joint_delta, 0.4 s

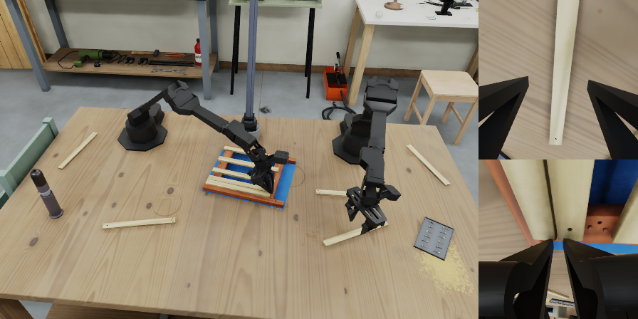R joints 62 49 53 0 48 -17, 374 111 40, 24 44 -87, -96 23 -15, 9. L joints 9 26 85 1 69 -54, 522 396 58, 0 -1 -100, -89 -45 0, 56. Camera 1300 84 1005, -74 -7 -66, -10 100 0

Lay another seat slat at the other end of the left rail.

R500499497500504500512
